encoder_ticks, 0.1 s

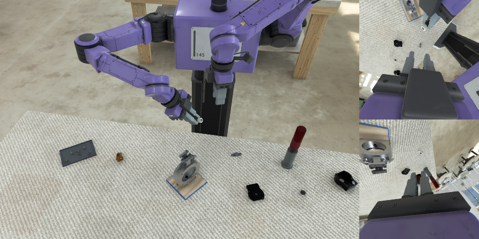R joints 94 53 86 116 -41 -74 6, 416 -60 268, -15 56 -81, -91 24 33, 13. L joints 153 10 49 103 -6 -81 3, 414 21 378, 0 0 -100, -96 -26 0, 27. Torso joints 781. Camera 1136 -5 1008, -69 -10 -72, -12 99 -3
3120,2651,3022,3365,1576,1209,2121,13,3788,2164,2605,3216,1984,1124,2088,27,781

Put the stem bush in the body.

3093,2623,3089,3339,1617,1208,1918,0,3792,2165,2607,3211,1991,1115,2090,27,777
